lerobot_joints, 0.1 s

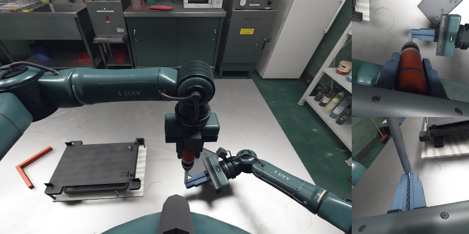R joints 28 35 -58 79 -54 65 -104, 362 -42 835, -25 93 -26, 97 26 1, 2. L joints 85 11 -86 105 -94 95 96, 359 -32 1019, 0 0 -100, 3 -100 0, 34. Torso joints 454. Base. Head 0 44. Camera 112 0 1385, 72 0 -69, 0 -100 0
{"right_j1.pos": 27.7, "right_j2.pos": 35.0, "right_j3.pos": -58.0, "right_j4.pos": 78.6, "right_j5.pos": -53.8, "right_j6.pos": 64.7, "right_j7.pos": -104.2, "right_grip.pos": 2, "left_j1.pos": 85.3, "left_j2.pos": 10.8, "left_j3.pos": -85.6, "left_j4.pos": 104.7, "left_j5.pos": -93.6, "left_j6.pos": 94.8, "left_j7.pos": 95.6, "left_grip.pos": 31, "t1.pos": 453.5, "forward.pos": 0.0, "left.pos": 0.0, "turn_left.pos": 0.0, "pan.pos": 0.1, "tilt.pos": 43.9}

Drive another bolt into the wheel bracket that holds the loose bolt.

{"right_j1.pos": 27.7, "right_j2.pos": 35.0, "right_j3.pos": -57.9, "right_j4.pos": 78.6, "right_j5.pos": -53.7, "right_j6.pos": 64.7, "right_j7.pos": -104.2, "right_grip.pos": 4, "left_j1.pos": 85.3, "left_j2.pos": 10.8, "left_j3.pos": -85.6, "left_j4.pos": 104.8, "left_j5.pos": -93.6, "left_j6.pos": 94.7, "left_j7.pos": 95.7, "left_grip.pos": 22, "t1.pos": 453.6, "forward.pos": 0.0, "left.pos": 0.2, "turn_left.pos": 0.0, "pan.pos": 0.1, "tilt.pos": 43.9}
